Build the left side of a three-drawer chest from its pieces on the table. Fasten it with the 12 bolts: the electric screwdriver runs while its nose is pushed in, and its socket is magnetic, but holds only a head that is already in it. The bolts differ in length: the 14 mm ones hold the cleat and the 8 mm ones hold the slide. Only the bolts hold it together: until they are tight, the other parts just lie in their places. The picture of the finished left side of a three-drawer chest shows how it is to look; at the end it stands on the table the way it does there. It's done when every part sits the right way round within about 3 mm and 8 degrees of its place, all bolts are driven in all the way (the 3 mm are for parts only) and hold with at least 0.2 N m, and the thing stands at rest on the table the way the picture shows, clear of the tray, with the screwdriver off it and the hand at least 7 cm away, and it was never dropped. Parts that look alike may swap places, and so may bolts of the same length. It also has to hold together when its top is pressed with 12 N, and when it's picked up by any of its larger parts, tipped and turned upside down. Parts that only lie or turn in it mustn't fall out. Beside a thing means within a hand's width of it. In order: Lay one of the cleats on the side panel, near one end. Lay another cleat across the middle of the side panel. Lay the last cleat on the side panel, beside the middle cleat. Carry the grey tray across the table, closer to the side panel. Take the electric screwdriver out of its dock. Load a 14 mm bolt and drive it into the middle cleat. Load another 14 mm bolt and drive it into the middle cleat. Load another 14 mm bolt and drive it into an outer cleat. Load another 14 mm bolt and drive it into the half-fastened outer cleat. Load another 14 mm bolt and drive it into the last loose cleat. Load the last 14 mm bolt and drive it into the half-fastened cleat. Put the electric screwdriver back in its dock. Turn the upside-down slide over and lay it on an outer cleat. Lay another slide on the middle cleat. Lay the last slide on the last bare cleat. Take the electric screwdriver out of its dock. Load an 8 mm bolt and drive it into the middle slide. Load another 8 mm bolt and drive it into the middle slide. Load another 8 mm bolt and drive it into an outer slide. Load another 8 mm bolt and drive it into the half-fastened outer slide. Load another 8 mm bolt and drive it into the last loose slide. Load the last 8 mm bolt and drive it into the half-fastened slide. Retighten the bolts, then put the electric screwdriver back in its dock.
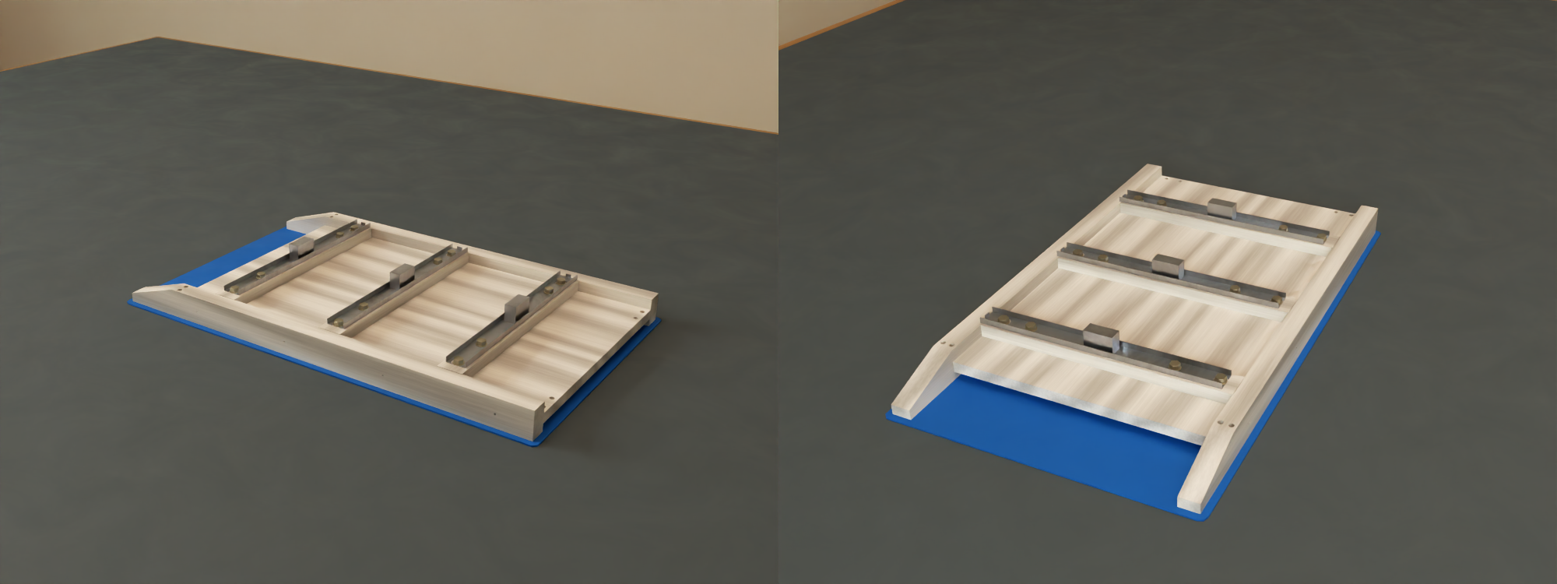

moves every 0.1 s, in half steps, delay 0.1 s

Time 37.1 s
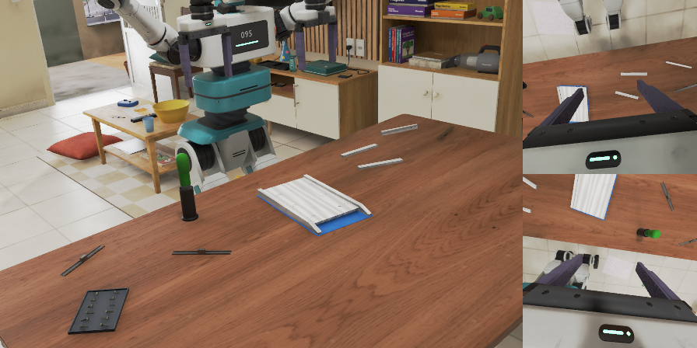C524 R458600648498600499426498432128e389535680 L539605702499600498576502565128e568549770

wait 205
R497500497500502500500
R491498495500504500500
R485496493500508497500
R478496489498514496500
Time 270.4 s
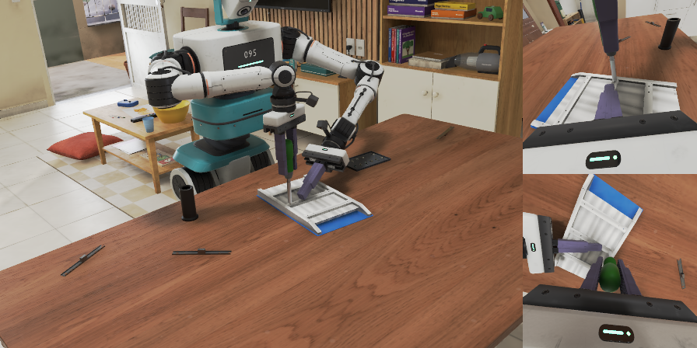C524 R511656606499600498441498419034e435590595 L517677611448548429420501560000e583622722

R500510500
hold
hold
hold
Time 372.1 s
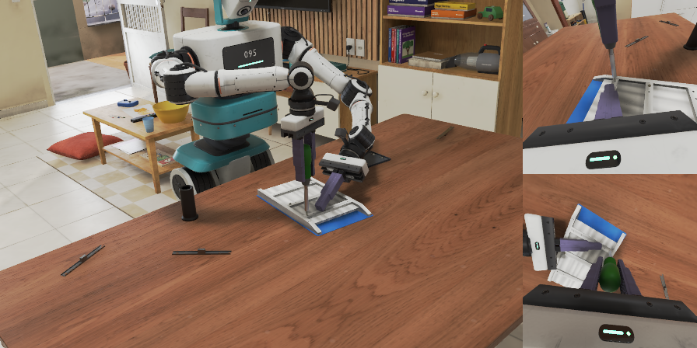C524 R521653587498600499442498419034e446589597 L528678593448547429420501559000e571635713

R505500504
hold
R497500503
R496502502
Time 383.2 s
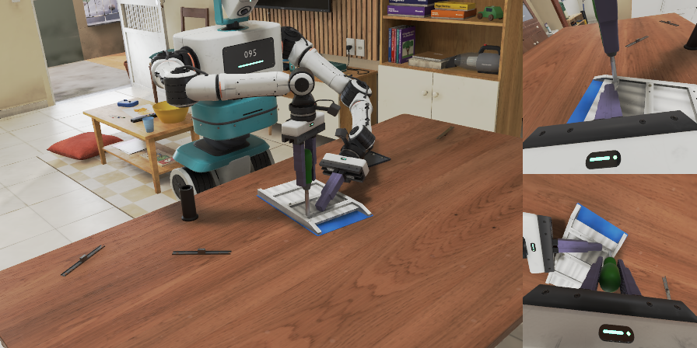C524 R522657587498600499442498419034e446591597 L528678592448547428420502559000e571635713

R500484500
R500484500
R500484500
R499486502
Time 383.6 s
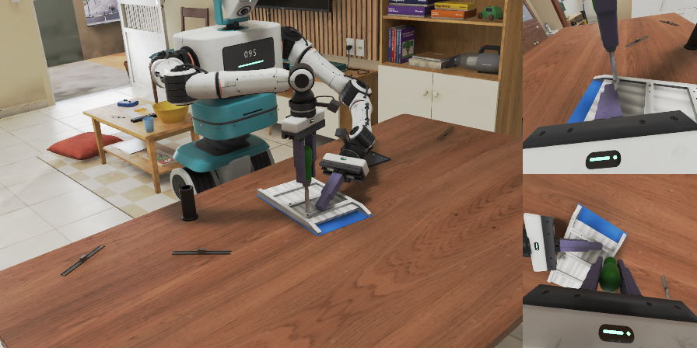C524 R522654587498600499442498419034e446589597 L528678592448547428420502559000e571635713

R500490500 L499508504
L499498504
R500498500 L500490503
hold
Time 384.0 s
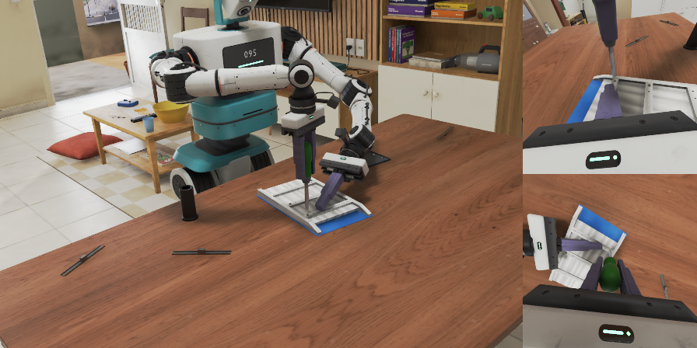C524 R522652587498600499442498419034e446589597 L528678593448547429420501559000e572635714

L500496500
L500498500
hold
hold
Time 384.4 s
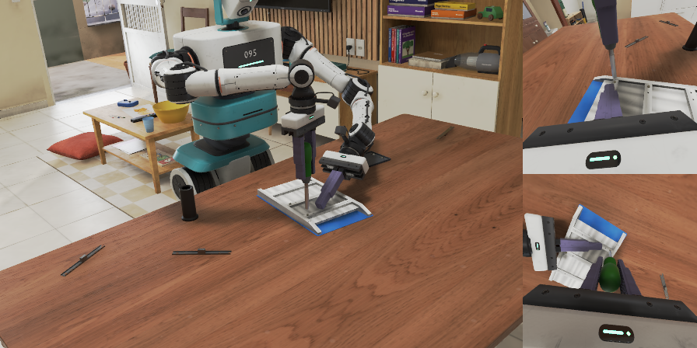C524 R522652587498600499442498419034e446589597 L528677593448548429420501560000e572634714

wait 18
L500498500
R500490500 L500490500
R500478503 L502482501500502497500
R504462514 L505480512494510485500
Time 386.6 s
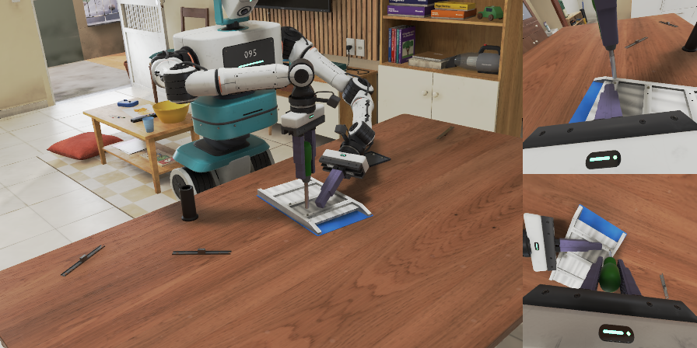C524 R522651587498600499442498419034e446588597 L529675593448548429420501560000e573633714

R507450529 L510484526489518473500
R514450556 L513492537484526463500
R517458579 L514498543480534458500
R520464589500500500500 L516502547482538456500
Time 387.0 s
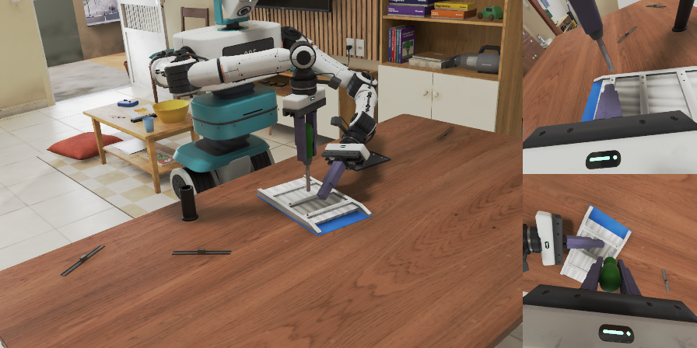C524 R524641596498600499442498419034e448584598 L531672599449553432433525570000e577630717

R520464589 L519502547482538456500
R520464592 L519500547482540456500e522478523
R519464591 L519500547482542456500
R519464591 L517502548482544459500
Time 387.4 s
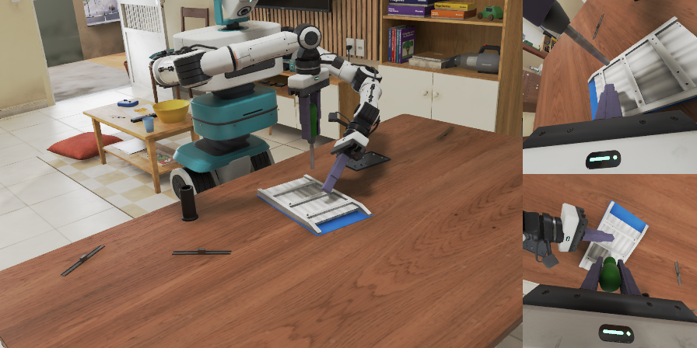C524 R528634616498600499441498419034e454580601 L535673609449561439469553579000e581626722

R520464589e540470527 L517502545481544461514
R519468581 L517502545482546462507
R516472568 L517502545482546462500
R510480547 L519502547482546465500
